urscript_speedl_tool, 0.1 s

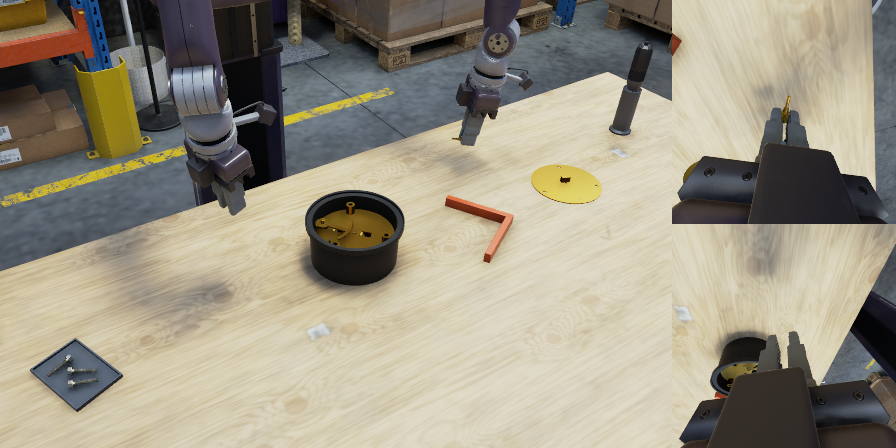R -163 601 823, 7 97 22, -73 -10 68, 14. L 276 693 1178, -15 99 3, -7 -4 100, 9. Base. Camera 1517, 0 62 79, 100 0 0

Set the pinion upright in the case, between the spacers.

speedl(in_tool([-0.092, -0.023, 0.002, 0.01, -0.28, -0.60]), a=5) # right
rq_move(218) # right
speedl(in_tool([0.120, -0.082, -0.028, -0.08, 0.36, -0.22]), a=5) # left
rq_move(255) # left
set_base([0.000, 0.000, 0.00])
